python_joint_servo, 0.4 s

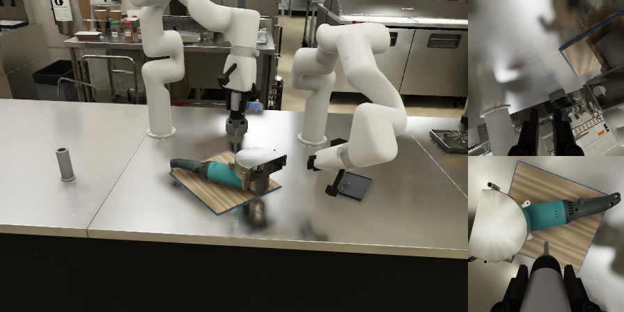R joints 39 -3 11 115 -11 67 85, 385 9 270, 17 -9 -98, -50 -87 -1, 38. L joints 4 39 -12 87 28 105 -8, 492 268 121, -66 -45 -60, 27 -89 37, 15. Camera 1468 48 674, -88 -3 -48, -5 100 3
right.servo_j([0.687, -0.057, 0.200, 2.000, -0.195, 1.165, 1.482])
right.gripper.move(0.038)
left.servo_j([0.064, 0.688, -0.207, 1.516, 0.496, 1.829, -0.136])
left.gripper.move(0.015)

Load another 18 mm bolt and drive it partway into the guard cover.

right.servo_j([0.687, -0.058, 0.201, 1.998, -0.194, 1.167, 1.482])
right.gripper.move(0.000)
left.servo_j([0.148, 0.547, -0.294, 1.709, 0.428, 1.649, 0.075])
